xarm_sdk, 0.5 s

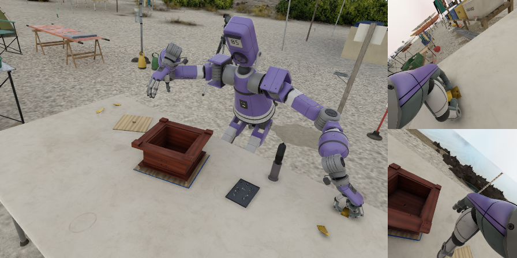R 554 -226 279, 0 0 -100, 100 0 0, 96, tips 15 -12 123, 21 106 124, 4 106 125, -13 107 122. L 430 708 -4, 0 3 -100, 2 -100 -3, 14, tips 18 -26 107, 18 -66 108, 6 -45 63, -10 -43 55. Base. Camera 1429 629 763, -71 -51 -49, -62 78 7
right.set_servo_cartesian([553.8, -225.7, 278.7, 179.8, -0.2, 90.0])
right.set_gripper_position(850)
right.move_thumb(14.9, -11.9, 123.1)
right.move_index(21.1, 105.6, 124.2)
right.move_middle(3.9, 106.2, 125.3)
right.move_ring(-12.6, 106.7, 121.6)
left.set_servo_cartesian([430.3, 708.4, -3.6, -178.4, -0.2, 1.4])
left.set_gripper_position(124)
left.move_thumb(18.1, -26.4, 106.7)
left.move_index(18.0, -65.6, 108.2)
left.move_middle(6.3, -45.3, 62.5)
left.move_ring(-10.3, -43.4, 55.5)
base.move(0.0, 0.0, 0.0)

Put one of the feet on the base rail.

right.set_servo_cartesian([553.9, -225.2, 278.8, 179.8, -0.2, 90.0])
left.set_servo_cartesian([439.7, 695.8, 21.6, -178.5, -0.5, -1.9])
left.set_gripper_position(0)
left.move_thumb(17.2, -33.3, 104.3)
left.move_index(19.3, -56.9, 104.2)
left.move_middle(6.3, -45.0, 63.2)
left.move_ring(-10.3, -43.5, 55.5)
